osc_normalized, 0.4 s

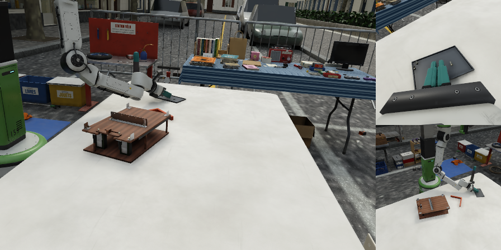R 755 256 786, 55 69 -47, 78 -63 0, 6. Base. Camera 1058 -1394 1266, -10 93 -36, 99 13 7

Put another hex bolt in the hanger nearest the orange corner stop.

[-0.023, -0.156, 0.192, -0.013, 0.145, -0.011, 1.00, 0.000, 0.000, 0.000]
